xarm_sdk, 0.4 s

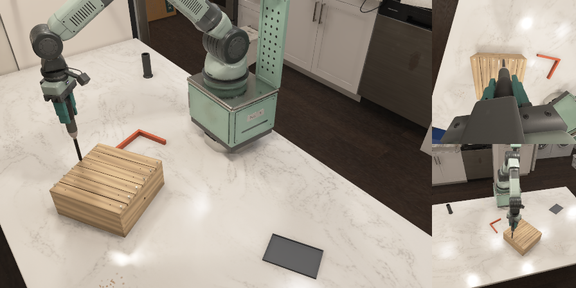R 533 -88 280, -1 1 -100, -73 -69 0, 34. Camera 762 914 913, -48 -62 -62, -79 61 0
arm.set_servo_cartesian([532.9, -87.7, 279.5, -180.0, 0.7, -46.7])
arm.set_gripper_position(308)

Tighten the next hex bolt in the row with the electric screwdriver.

arm.set_servo_cartesian([532.9, -87.7, 274.4, -179.9, 0.6, -46.7])
arm.set_gripper_position(0)
